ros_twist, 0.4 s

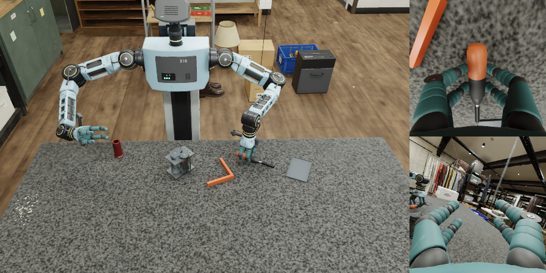R 503 -309 262, 48 83 30, 75 -56 36, 59, tips 19 -38 131, 19 37 131, -19 37 131, -19 -37 130. L 404 336 43, 1 0 -100, -86 51 0, 24, tips 19 19 131, 19 -21 130, -19 -21 131, -19 19 130. Base. Camera 1596 121 1146, -77 1 -63, 1 100 0

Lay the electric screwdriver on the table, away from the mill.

right_twist: {linear: {x: 0.000, y: 0.000, z: 0.000}, angular: {x: 0.00, y: 0.00, z: 0.00}}
right_gripper: {position: 0.059}
right_thumb: {thumb_x: 0.000, thumb_y: 0.000, thumb_z: 0.000}
right_index: {index_x: 0.000, index_y: 0.000, index_z: 0.000}
right_middle: {middle_x: 0.000, middle_y: 0.000, middle_z: 0.000}
right_ring: {ring_x: 0.000, ring_y: 0.000, ring_z: 0.000}
left_twist: {linear: {x: 0.000, y: 0.000, z: -0.032}, angular: {x: 0.00, y: 0.00, z: 0.00}}
left_gripper: {position: 0.009}
left_thumb: {thumb_x: 0.000, thumb_y: 0.000, thumb_z: 0.000}
left_index: {index_x: 0.000, index_y: 0.000, index_z: -0.002}
left_middle: {middle_x: 0.000, middle_y: 0.000, middle_z: -0.002}
left_ring: {ring_x: 0.000, ring_y: 0.000, ring_z: -0.002}
cmd_vel: {linear: {x: 0.000, y: 0.000}, angular: {z: 0.000}}
